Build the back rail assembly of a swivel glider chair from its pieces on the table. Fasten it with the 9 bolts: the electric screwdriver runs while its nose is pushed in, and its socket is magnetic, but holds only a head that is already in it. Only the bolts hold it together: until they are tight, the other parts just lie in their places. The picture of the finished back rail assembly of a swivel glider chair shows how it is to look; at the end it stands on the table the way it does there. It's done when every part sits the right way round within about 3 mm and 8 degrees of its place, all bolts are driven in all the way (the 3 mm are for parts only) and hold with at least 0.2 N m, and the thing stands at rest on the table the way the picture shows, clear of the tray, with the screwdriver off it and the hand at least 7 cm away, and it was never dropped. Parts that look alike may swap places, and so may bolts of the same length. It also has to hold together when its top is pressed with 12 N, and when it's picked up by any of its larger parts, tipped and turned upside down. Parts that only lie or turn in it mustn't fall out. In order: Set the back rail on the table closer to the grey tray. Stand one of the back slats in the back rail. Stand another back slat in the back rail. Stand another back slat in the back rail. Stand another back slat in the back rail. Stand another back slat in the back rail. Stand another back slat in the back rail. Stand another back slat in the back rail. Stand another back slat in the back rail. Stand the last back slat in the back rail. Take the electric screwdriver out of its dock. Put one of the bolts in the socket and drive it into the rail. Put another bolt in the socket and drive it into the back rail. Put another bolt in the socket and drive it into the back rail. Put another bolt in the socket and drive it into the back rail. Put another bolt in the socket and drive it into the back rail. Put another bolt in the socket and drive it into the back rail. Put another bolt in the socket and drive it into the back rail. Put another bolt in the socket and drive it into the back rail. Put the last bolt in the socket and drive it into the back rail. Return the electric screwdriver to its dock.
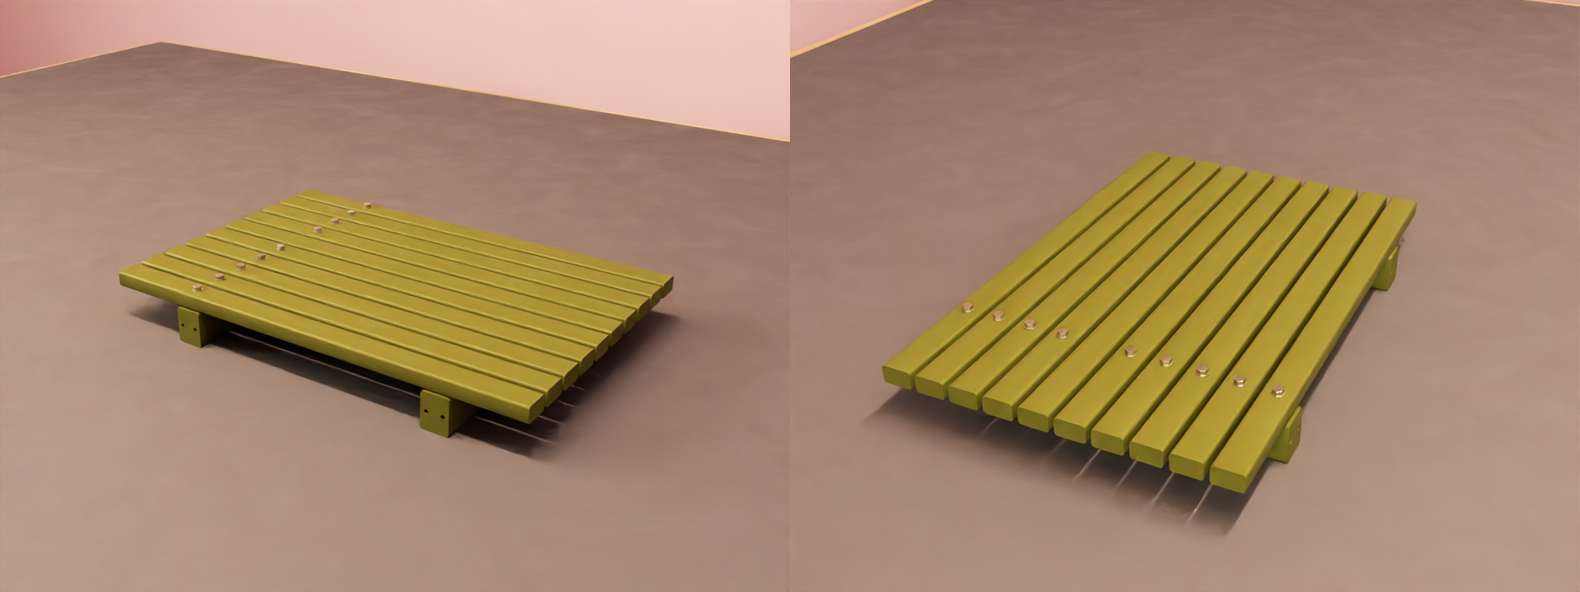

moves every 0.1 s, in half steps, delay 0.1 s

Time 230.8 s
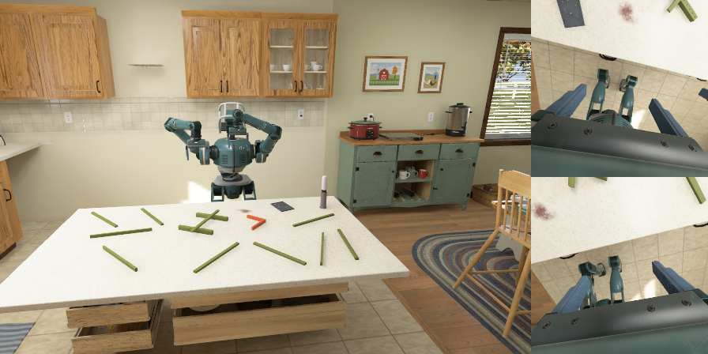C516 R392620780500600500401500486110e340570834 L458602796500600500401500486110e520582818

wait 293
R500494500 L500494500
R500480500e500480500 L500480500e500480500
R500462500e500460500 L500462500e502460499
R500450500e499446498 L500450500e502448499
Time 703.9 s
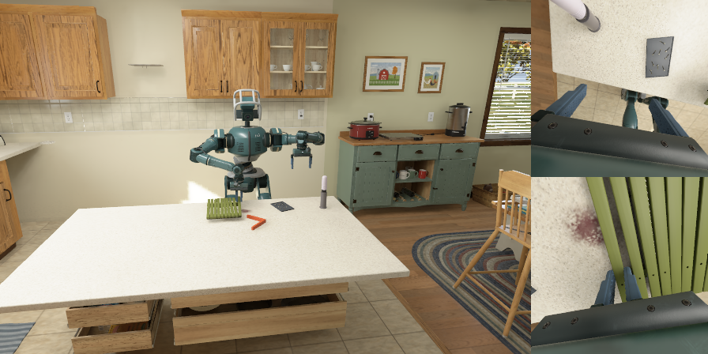C516 R460686759500600501400500491017e390613781 L563635782500600501401500484110e600597845

R500506500498500501500
R501506502
hold
R498502501500500500500
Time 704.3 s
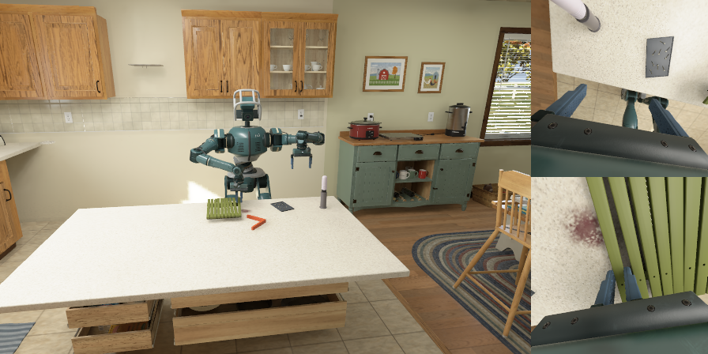C516 R460687760500600500400500492017e391614781 L563635782500600501401500484110e600597845

R498502501
hold
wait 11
R500502500502500499515
R500502500502500499506
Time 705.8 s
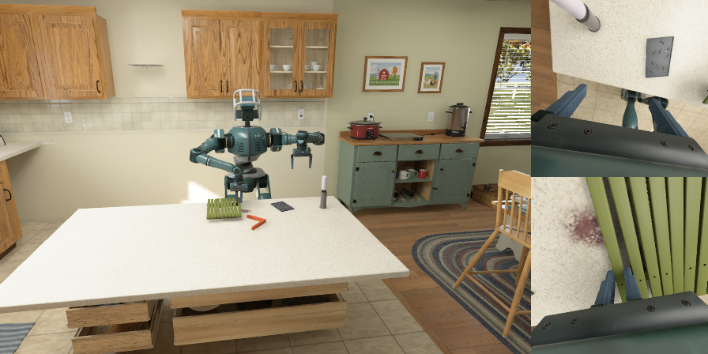C516 R460687760500600500400500491020e390614781 L563635782500600501401500484110e600597845

R500500500500500500500
hold
R502498499499498503500
R502498499499494512500
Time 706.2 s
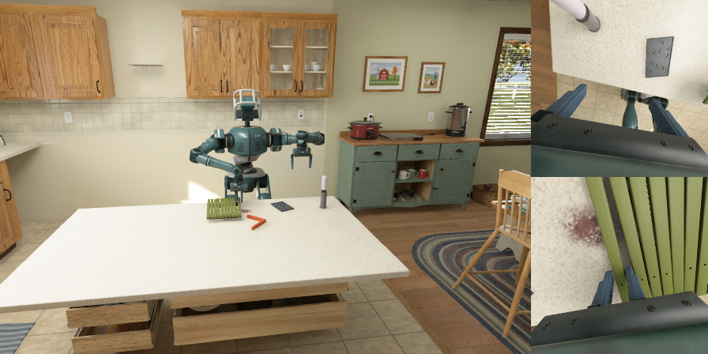C516 R460687760500600500400500491023e391614781 L563635782500600501401500484110e600597845

R503496501497488521500
R502496504494490531500
R502494504494496536500
R503494501495500533500
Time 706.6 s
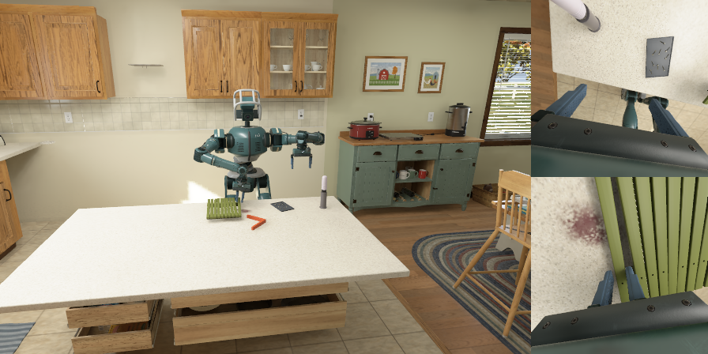C516 R461686760480598496403479486023e401611778 L563635782500600501401500484110e600597845

R502494499495500528500
R496498500498500519500
R491500500
R488502497
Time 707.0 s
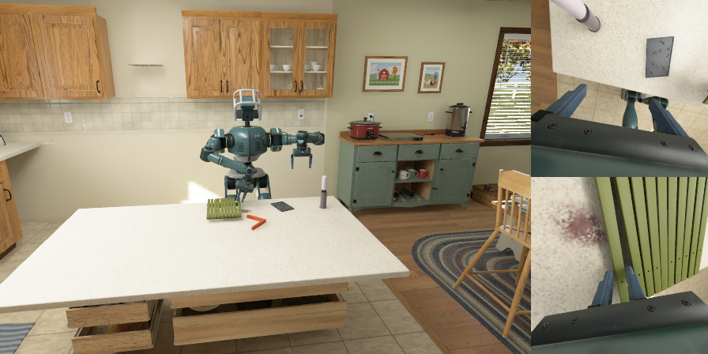C516 R460686760466594495407466486023e408610777 L563635782500600501401500484110e600597845

R488500497
R490500498
R493500499
R493500499
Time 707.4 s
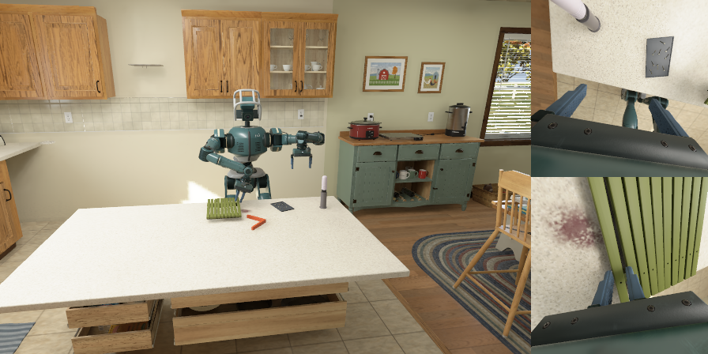C516 R458686760466594495407466486023e406610777 L563635782500600501401500484110e600597845

hold
hold
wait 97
R500496500
R504486500
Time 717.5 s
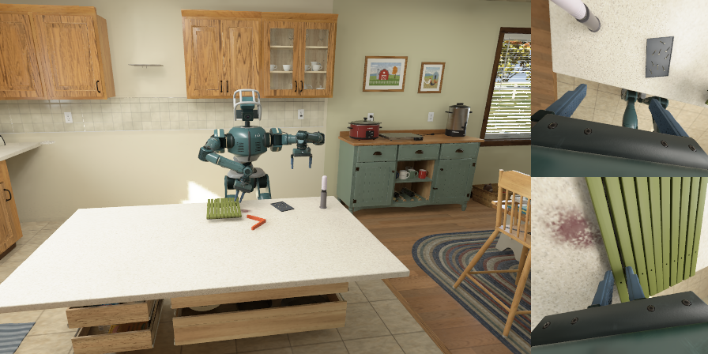C516 R457686759466594495407466486023e406610777 L563635782500600501401500484110e600597845

R506468499
R504444500
R493426499500500496500
R466422498500500491500
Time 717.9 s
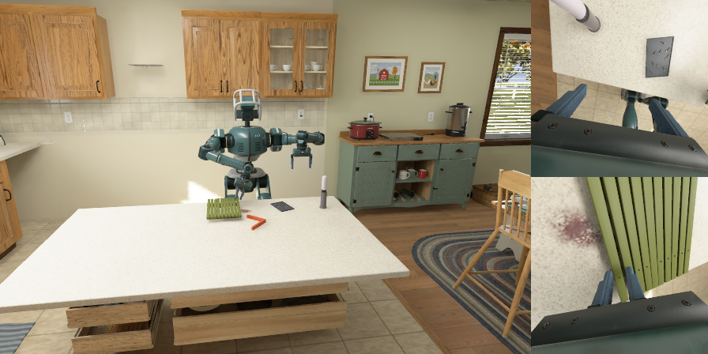C516 R458677759467594494407466486023e404604777 L563635782500600501401500484110e600597845

R440428499503500488540
R423434500504500485540
R420438497502500486540
R420442497502500486540
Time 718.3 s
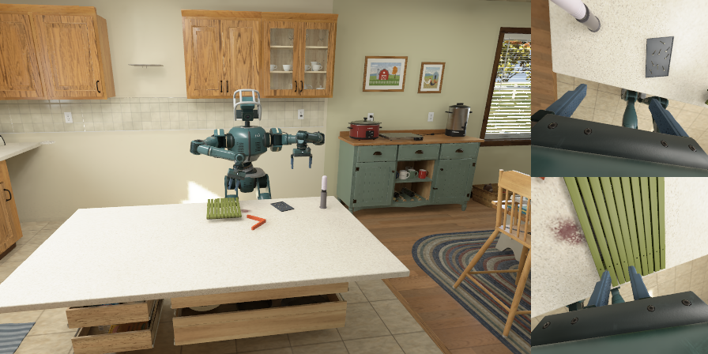C516 R443660759478597496404477486045e384598783 L563635782500600501401500484110e600597845

R420444497504500485540
R420444497504500485540
R420442497502500486540
R421440496502502486538
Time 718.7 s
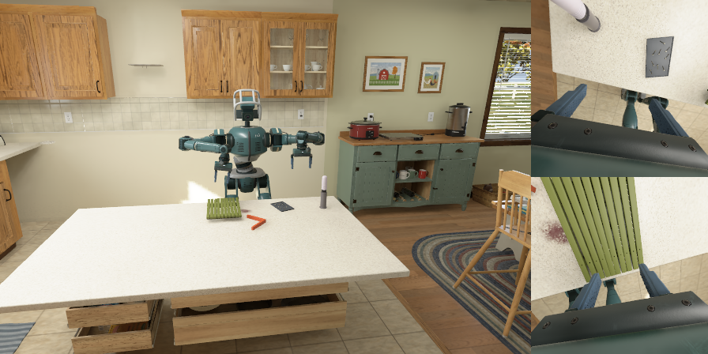C516 R428649758487599498402487485077e365595795 L563635782500600501401500484110e600597845

R426442497502502486500
R435450497503500488500
R448462497502500490500
R465472496e482490524
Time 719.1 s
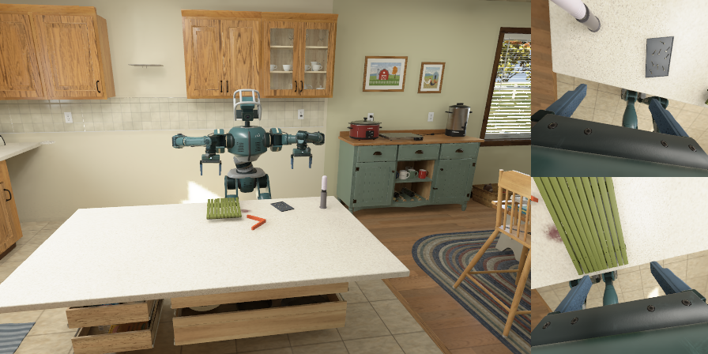C516 R413638758498600499401498485110e355594805 L563635782500600501401500484110e600597845

R480482496501500497500
R493492499
hold
hold
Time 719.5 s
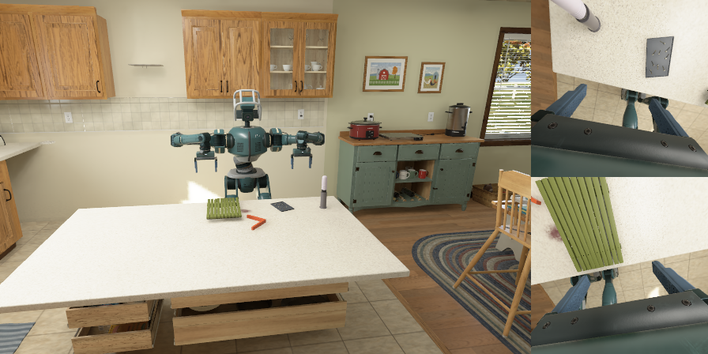C516 R410635757500600500401500485110e354593807 L563635782500600501401500484110e600597845

R500500500
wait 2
B499503508
B497510524
B494517542
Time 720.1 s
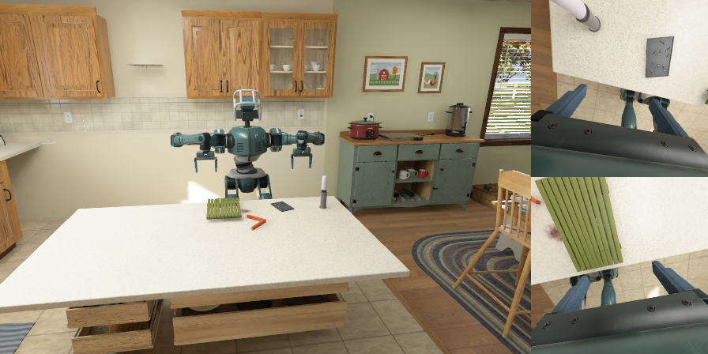C516 R412635757500600500401500484110e357593804 L564635784500600501402500482110e602597849

L505502502500500500500 B492522555
B491526564
B491527566
B491525563
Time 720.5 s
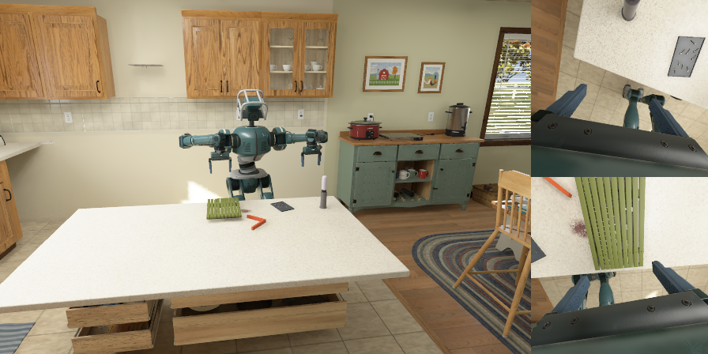C516 R442635754500600500405500468110e382593791 L588635806500600501406501466110e614597879

B492521554
B494516541
B497510524
B500504511
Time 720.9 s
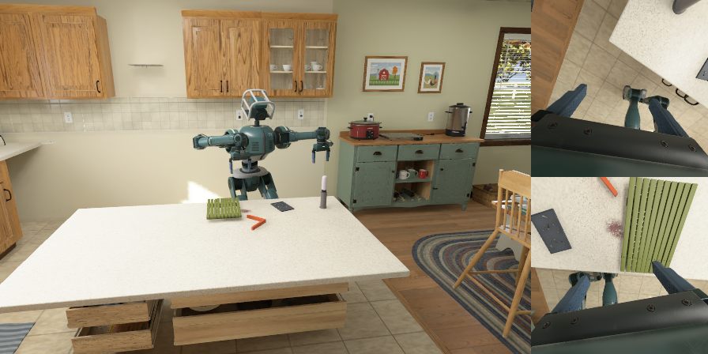C516 R468635756500600500411500454110e400593784 L604635829500600500412500453110e620597901

B503502513
B507505527
B511509544
B515512558
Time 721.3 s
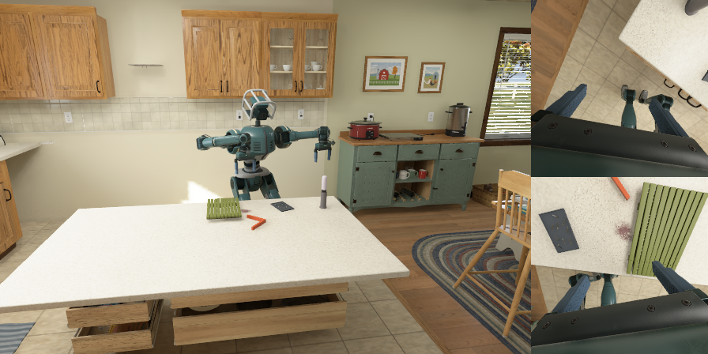C516 R477635754500600500414500449110e410593777 L610635835500600501415501448110e621597909

B517514567
B517515571
B517515571
B517514568
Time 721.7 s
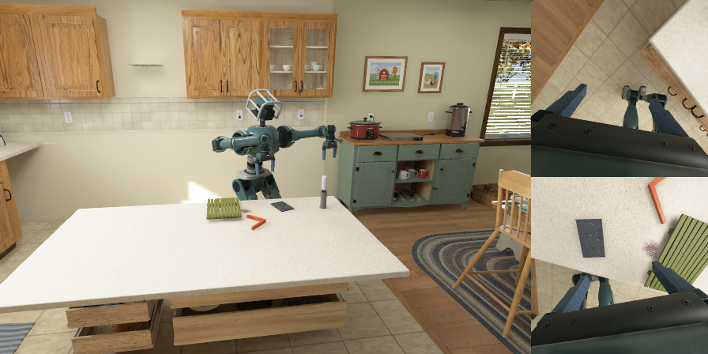C516 R517635753500600500428500431110e444593761 L628635861500600501429500430110e623597934

B515513560
B512510550
B508507535
B505504519
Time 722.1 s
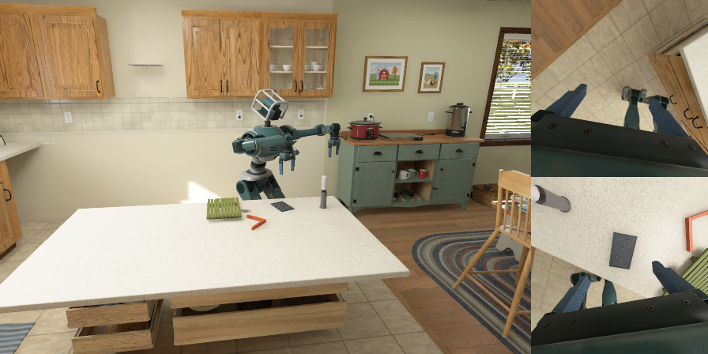C516 R542635756500600500438500422110e470593754 L637635879500600500439500421110e621597951

hold
hold
hold
hold
